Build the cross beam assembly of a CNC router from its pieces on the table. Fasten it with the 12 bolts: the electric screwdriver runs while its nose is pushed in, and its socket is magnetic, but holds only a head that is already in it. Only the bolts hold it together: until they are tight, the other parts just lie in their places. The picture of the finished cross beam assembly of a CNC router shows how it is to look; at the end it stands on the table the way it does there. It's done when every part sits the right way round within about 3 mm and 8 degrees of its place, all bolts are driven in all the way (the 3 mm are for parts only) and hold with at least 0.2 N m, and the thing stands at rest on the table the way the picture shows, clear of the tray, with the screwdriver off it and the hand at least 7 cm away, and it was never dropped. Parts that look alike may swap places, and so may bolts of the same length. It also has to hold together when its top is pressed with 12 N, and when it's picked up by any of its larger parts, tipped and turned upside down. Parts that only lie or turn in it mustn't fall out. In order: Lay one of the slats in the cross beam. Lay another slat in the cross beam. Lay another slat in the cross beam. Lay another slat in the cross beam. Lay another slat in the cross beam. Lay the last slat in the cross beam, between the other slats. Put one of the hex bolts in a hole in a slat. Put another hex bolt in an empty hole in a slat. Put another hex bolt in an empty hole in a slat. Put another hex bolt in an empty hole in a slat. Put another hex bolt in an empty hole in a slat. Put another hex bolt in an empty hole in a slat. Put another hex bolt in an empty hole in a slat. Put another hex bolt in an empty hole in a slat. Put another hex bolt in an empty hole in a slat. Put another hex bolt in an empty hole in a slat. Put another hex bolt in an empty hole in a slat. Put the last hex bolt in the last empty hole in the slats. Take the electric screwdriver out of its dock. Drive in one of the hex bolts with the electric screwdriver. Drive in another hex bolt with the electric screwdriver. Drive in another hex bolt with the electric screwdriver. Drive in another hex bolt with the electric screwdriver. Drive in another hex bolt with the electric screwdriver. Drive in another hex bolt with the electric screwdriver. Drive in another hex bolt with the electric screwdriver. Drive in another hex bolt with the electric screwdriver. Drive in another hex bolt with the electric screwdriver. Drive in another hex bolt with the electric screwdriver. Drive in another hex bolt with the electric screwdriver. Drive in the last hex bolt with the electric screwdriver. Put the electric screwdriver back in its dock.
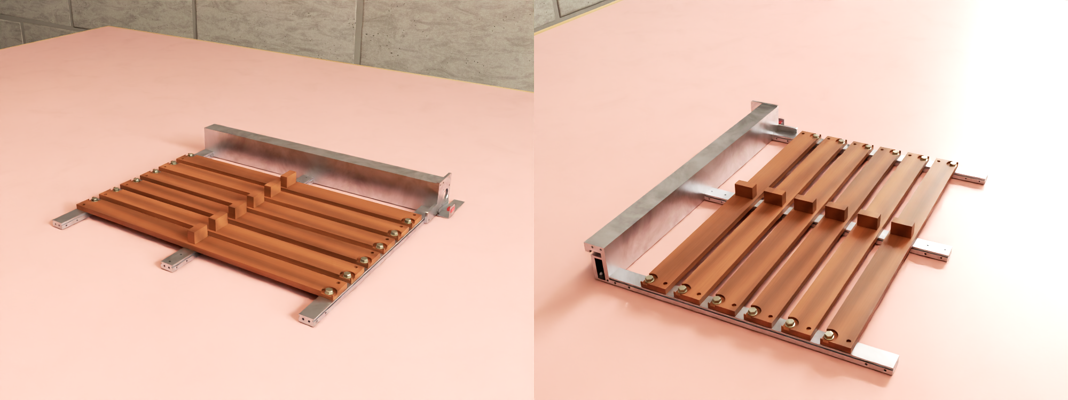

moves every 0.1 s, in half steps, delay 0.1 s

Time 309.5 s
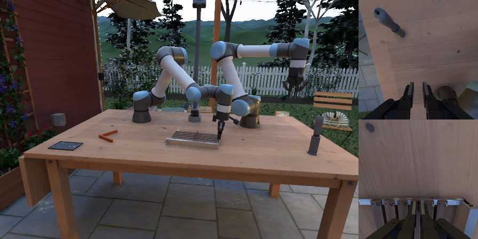C516 R561607529492600502476500403006 L666546538501600501403500525018

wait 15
R500500500504500499500
R502502498512498498500
R501504496514496497500
R502504498
R502504500
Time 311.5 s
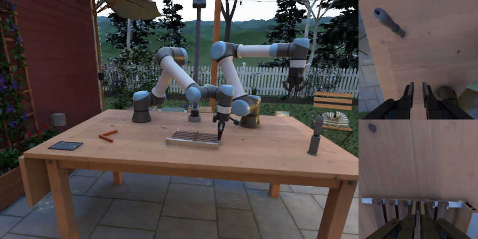C516 R562607528493599508477506403006 L666546538501600501403500525018

hold
R500502500
R500504498
hold
R502506500
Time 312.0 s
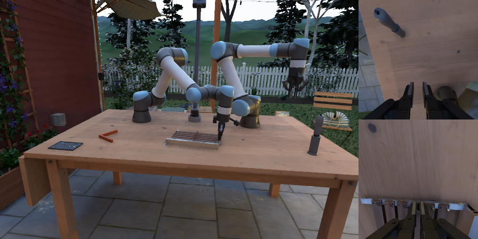C516 R562608528493599509477507403006 L666546538501600501403500525018

hold
hold
hold
hold
hold
hold
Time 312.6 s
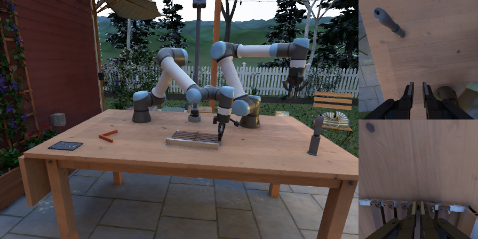C516 R562609528493599509477507403006 L666546538501600501403500525018

R500500500502500500515
R500500500502500500505
hold
hold
hold
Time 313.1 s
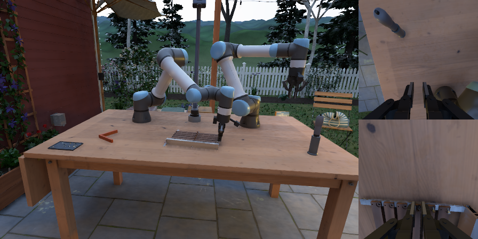C516 R562609528493599510477508403011 L666546538501600501403500525018

hold
hold
hold
hold
hold
hold
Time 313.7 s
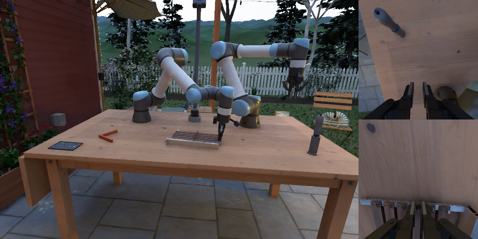C516 R562609528493599510477508403011 L666546538501600501403500525018

hold
hold
hold
hold
hold
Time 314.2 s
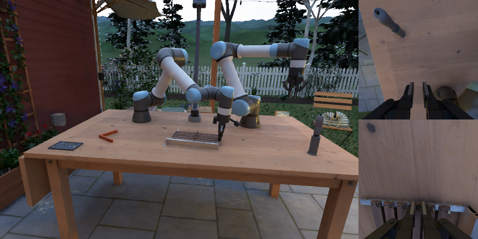C516 R562609528493599510477508403011 L666546538501600501403500525018

R498500500
R496494499
R489484498
R475472499498500498500
R457466498495502495504
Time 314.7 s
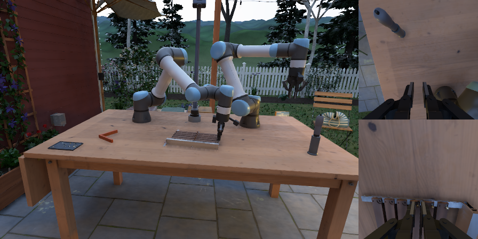C516 R559605528494599509477507403011 L666546538501600501403500525018

R436466496495504493500
R417472491494504491500
R404484489494504489500
R398496489492506489500
R395502491492506487500
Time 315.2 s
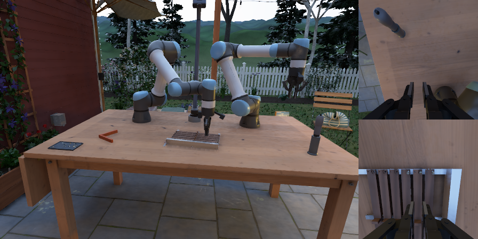C516 R537600526503600503474503404015 L666546538500600501403500525018

R393502492492504487500
R395502491492506487503
R397500491490506488500
R395500491492506487495
R395500491492506487500
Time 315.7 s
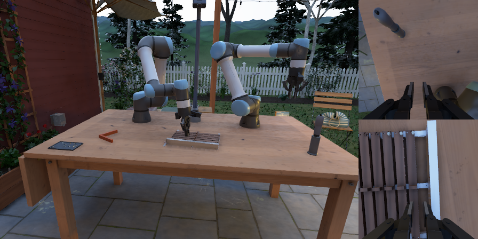C516 R508600523516598493469499405017 L666546538500600501403500525018

R396500489492506487500
R396500489492506487500
R396500489492504487500
R398500489493504487500
R398500489493506487500
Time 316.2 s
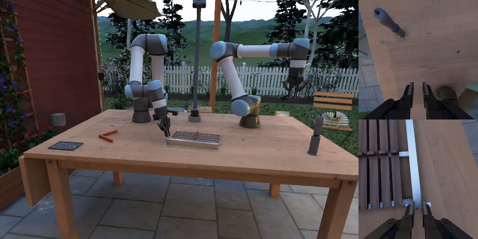C516 R480600520529594484464495407014 L666546538500600501403500525018

R399500491493506487505
R397500491493506487500
R395498491493506487500
R395500491493504487500
R393500492493504487500
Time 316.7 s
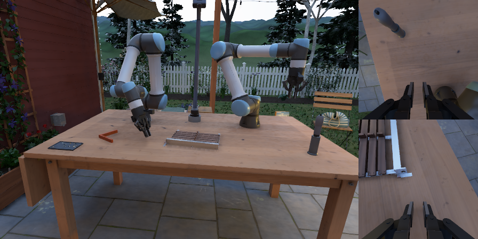C516 R451599518540588476459494409019 L666546538500600501403500525018

R395502491493506487500
R394502489493506485500
R396502489493504485503
R397502491493504487500
R397502493493506487496
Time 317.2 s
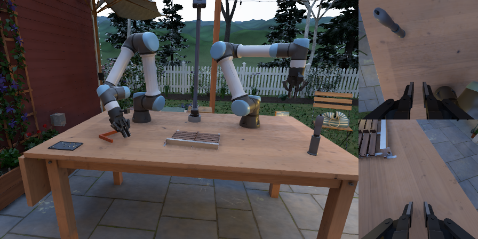C516 R423599515550580468454494412022 L666546538500600501403500525018

R397500491493506485496
R397500491493504485500
R397500491495504485500
R396500489495504485500
R396498489493504485500
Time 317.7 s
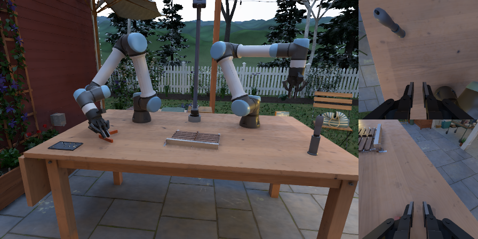C516 R394599513560570461449495414018 L666546538500600501403500525018

R394496489493504485500
R394496489495504485505
R396498489495504485500
R396504489495504485496
R400514490495502487500
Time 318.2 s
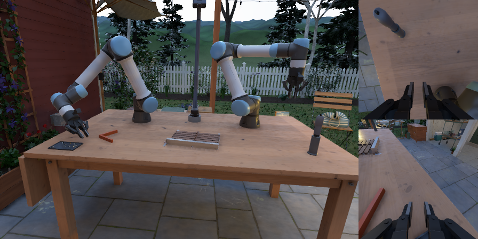C516 R366599510567558455445498416022 L666546538500600501403500525018

R411522492496502489500
R430528497497502493500
R449532499497502496500
R471526499
R486518501
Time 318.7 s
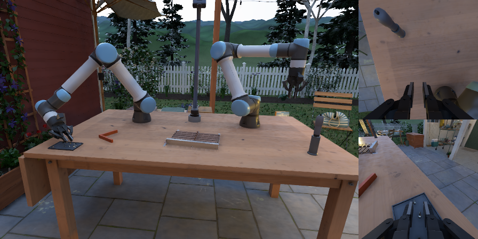C516 R348606509570553452444500417020 L666546538500600501403500525018

R494508501500500500500
hold
hold
hold
hold
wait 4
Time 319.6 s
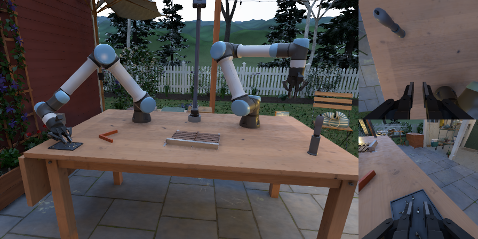C516 R348607509570553452444500417020 L666546538501600501403500525018

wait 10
R500500498500500500492
R502502498500502500500
R502504500500504500500
R502506502500506500500
R500506502500508500500
R500510502
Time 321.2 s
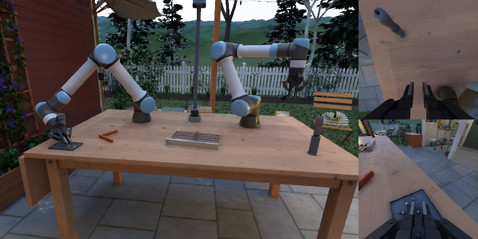C516 R348608509569553450442500419012 L666546538501600501403500525018

R500512500500504500500
R500512500
R500508500
hold
R500502500
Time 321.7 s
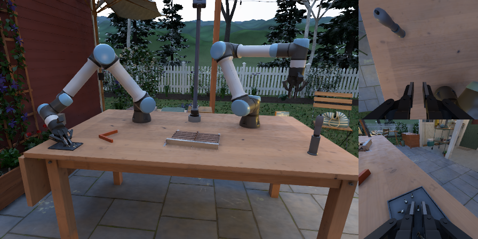C516 R348610509568553448439500420012 L666546538501600501403500525018

R500502500
R500502500500500500488
hold
hold
hold
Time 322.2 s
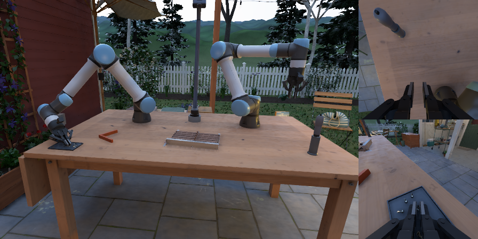C516 R348610509568553448439500420006 L666546538501600501403500525018

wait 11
R502498500
R504492499
R510480500
R525466503500500502500
R543456504501500504500
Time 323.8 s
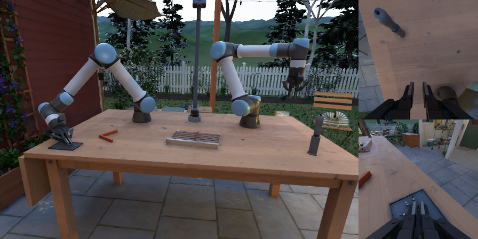C516 R351606509567553448439499420006 L666546538501600501403500525018

R564452506503498506500
R583456509503498507500
R594472511504498511500
R602486513505496513500
R606496513505496515500
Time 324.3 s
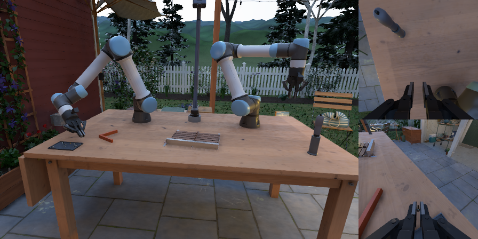C516 R373597512563560451441497419006 L666546538501600501403500525018

R608500512505496515500
R608502512507496515500
R606500513507496515500
R606500513505496517500
R608502514505496517500
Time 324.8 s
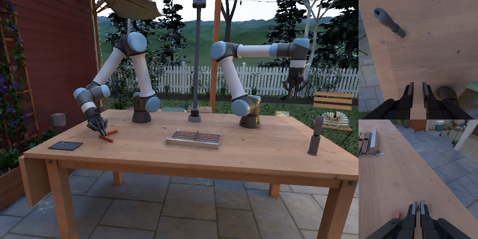C516 R403597515555572457445492417006 L666546538501600501403500525018

R608502514507496515500
R609502516507496515500
R607504515507494515500
R606502513507494515500
R606498511507494515500
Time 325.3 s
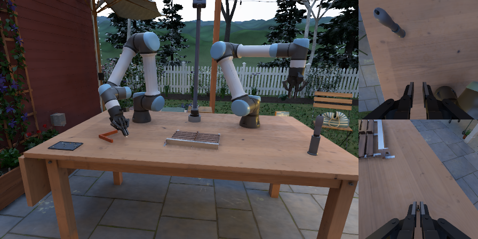C516 R432598519545582465450490414006 L666546538501600501403500525018

R606496511505496513500
R608498514507496513500
R609500516507494515500
R608500512507494515500
R610502512507494515500
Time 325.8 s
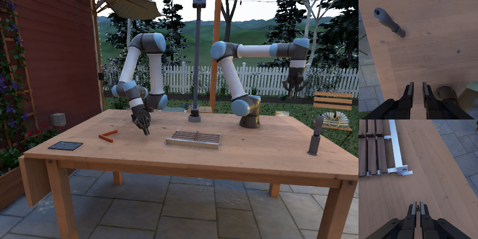C516 R462598523534590472456489411006 L666546538501600501403500525018

R608502512507494513500
R606500513507494513500
R606502513508494513500
R605502515508496513500
R607500517508496513500
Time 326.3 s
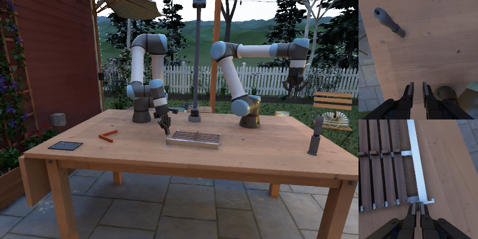C516 R488599526523595480461490408006 L666546538501600501403501525018

R607496517507494513500
R605498515508494513500
R606498513508494513500
R607498515508494513500
R605498515508494513500
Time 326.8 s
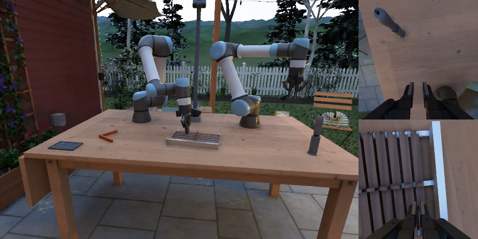C516 R520598530509599489467493406006 L666546538501600501403501525018

R605500515508494513500
R607500515508494513500
R606500513508494513500
R602502511510494512500
R594510511510494510500
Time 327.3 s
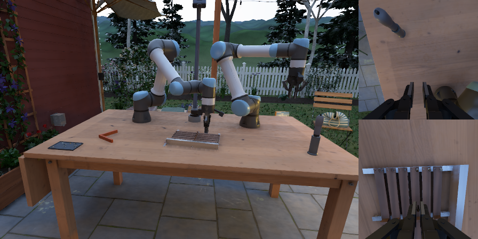C516 R548599534496600498473498404006 L666546538501600501403501525018

R581522509505496507500
R562532507503498504500
R542532504502498502500
R520524500
R508516499
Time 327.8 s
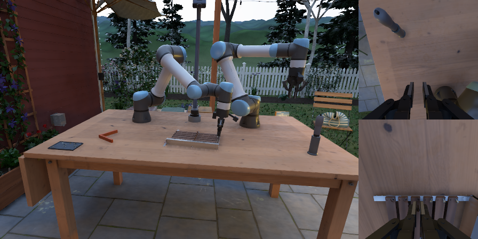C516 R563605536491600502476500403006 L666546538501600501403500525018

hold
hold
hold
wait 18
R500502500
R502502500496502503500
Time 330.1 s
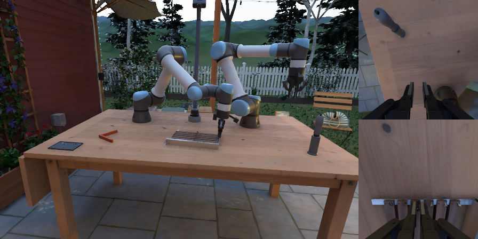C516 R563606536492600502476500403006 L666546538501600501403500525018

R502504500493504503500
R502504498492502501500
R500504498
R500502498
R500504500
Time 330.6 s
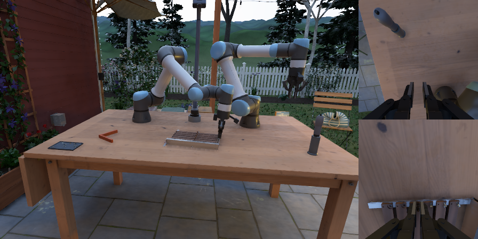C516 R564607535491600498474495404006 L666546538501600501403500525018

R502504500
R502504500
R502504500
R502504500
hold
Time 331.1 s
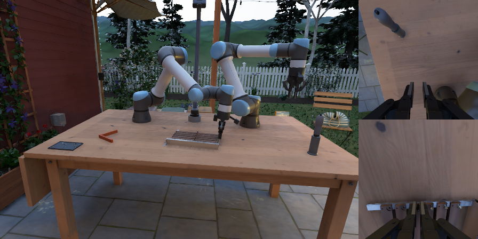C516 R564608535491600498474495404006 L666546538501600501403500525018

R500500500
hold
hold
hold
R500500500500500500514
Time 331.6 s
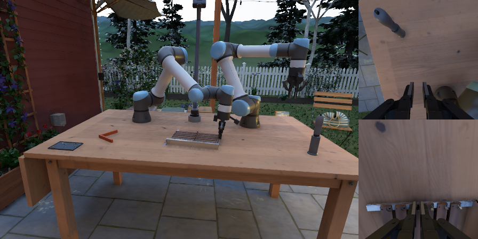C516 R564608535491600498474495404006 L666546538501600501403500525018

R500500500500500500505
hold
hold
hold
hold
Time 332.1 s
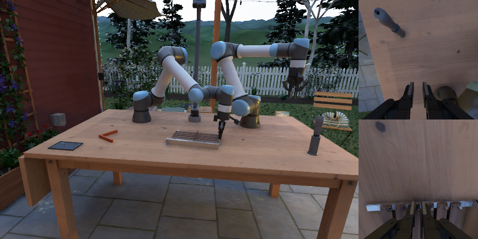C516 R564608535491600498474495404011 L666546538501600501403500525018

hold
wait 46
R496494499
R491484498
R477474496500500498500
R460470495499500496500
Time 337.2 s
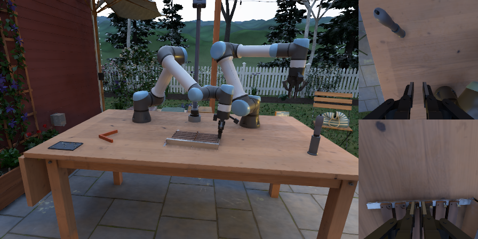C516 R563607535491600498474495404011 L666546538501600501403500525018

R441470491499500494500
R423472490500498492504
R408482487500498488500
R402494486497500486500
R398500489497500486500
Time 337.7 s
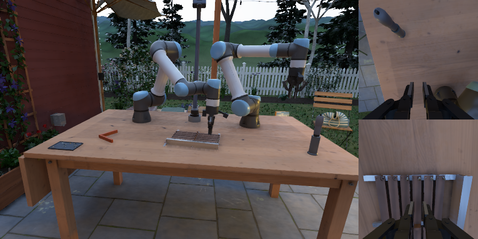C516 R543600532500600496475496403015 L666546538500600501403500525018

R399500491499498486500
R396498489499498486500
R396498487497498486500
R398498489497498486503
R399498491497500486500
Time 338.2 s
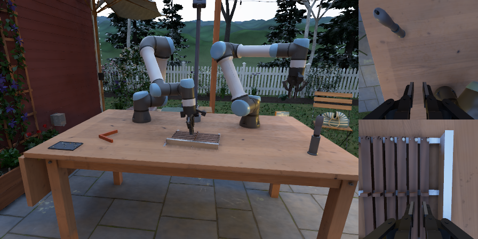C516 R515599529514599494476497403016 L666546538500600501403500525018

R398498489497500486495
R398500487499498486500
R398502489499498486500
R396502489497500486500
R396502487497500486500
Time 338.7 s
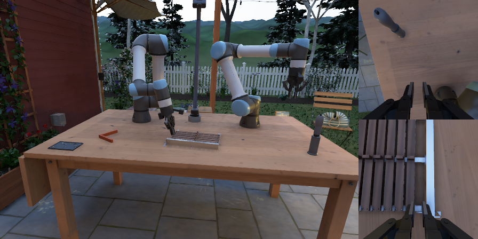C516 R487599526528596492476498403014 L666546538500600501403500525018

R396502487499498486500
R398502489499498486505
R396502487497500486500
R396500487497500486500
R396498489497498486500
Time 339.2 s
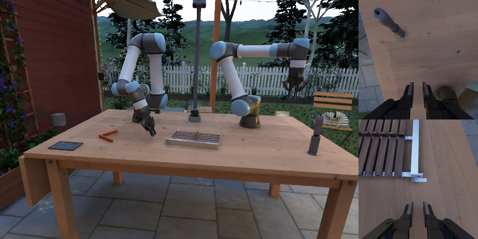C516 R459599522542590489477499403019 L666546538500600501403500525018

R400498486499498486500
R399500484499498486500
R400502486497500486500
R398504489497500486503
R396504489497498486500
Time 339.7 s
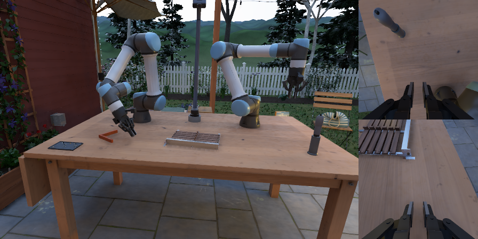C516 R431599519554583487478499403019 L666546538500600501403500525018

R396502487497498486495
R396500489499498486500
R397500491499498486500
R396502489497500486500
R400500486497500486500
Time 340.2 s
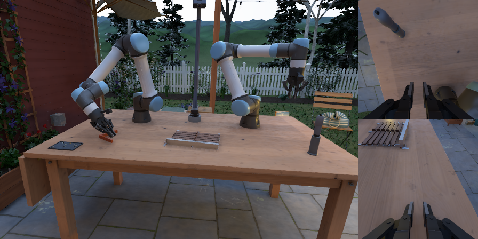C516 R405599516564575486479500402018 L666546538500600501403500525018

R397500485497498484500
R395498485497498484500
R396500487497498486504
R396500489497498486500
R396500489497500484496
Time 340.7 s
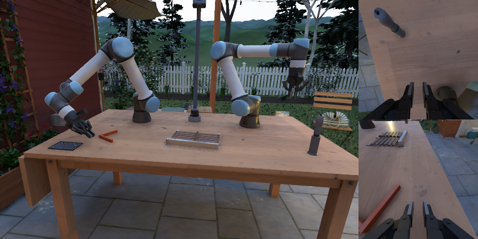C516 R374599512575565484480499402022 L666546538500600501403500525018

R398500489497500484500
R400510488497498486500
R410522488498498488500
R427530489500500490500
R446532492
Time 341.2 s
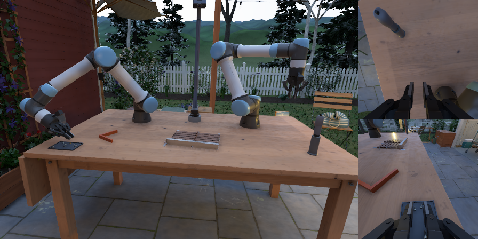C516 R347601509582555483480499402019 L666546538500600501403500525018

R468528494500500498500
R485520497
R496512499
hold
hold
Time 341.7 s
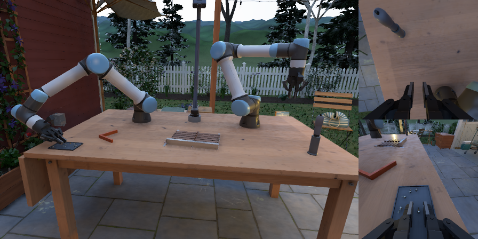C516 R341607508583553483480500402019 L666546538501600501403500525018

R500498500
hold
hold
hold
R500500500500500498500
hold
